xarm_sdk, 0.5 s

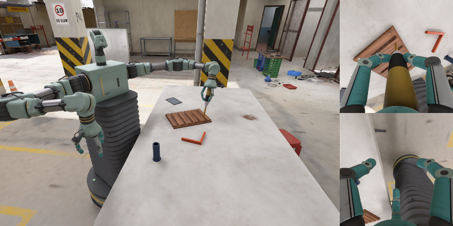R 411 -338 170, -1 0 -100, -100 7 1, 96, tips 0 -56 147, 48 28 147, -49 28 147. L 551 510 168, 7 -34 -94, 79 -56 26, 30, tips 0 24 145, 17 -12 145, -21 -12 146. Base. Camera 1095 -630 702, -55 69 -47, 78 62 0
right.set_servo_cartesian([411.1, -338.4, 169.8, 179.6, 0.0, -94.2])
right.set_gripper_position(573)
right.move_thumb(0.0, -55.9, 146.6)
right.move_index(48.4, 27.6, 146.8)
right.move_middle(-48.7, 27.7, 146.8)
left.set_servo_cartesian([550.8, 510.0, 167.9, 164.6, 13.4, 51.2])
left.set_gripper_position(179)
left.move_thumb(0.0, 24.4, 145.2)
left.move_index(16.6, -11.6, 145.5)
left.move_middle(-20.7, -12.2, 146.1)
base.move(0.0, 0.0, 0.0)

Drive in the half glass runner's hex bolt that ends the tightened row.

right.set_servo_cartesian([411.3, -338.8, 169.3, 179.6, 0.3, -94.2])
right.set_gripper_position(574)
right.move_thumb(0.0, -56.1, 146.6)
right.move_index(48.7, 27.7, 146.8)
right.move_middle(-49.0, 27.9, 146.8)
left.set_servo_cartesian([570.7, 497.9, 183.6, 176.2, -0.5, 52.6])
left.set_gripper_position(91)
left.move_thumb(0.0, -7.1, 126.8)
left.move_index(-19.8, 10.4, 114.7)
left.move_middle(18.7, 10.6, 114.9)
base.move(0.0, 0.1, 0.0)
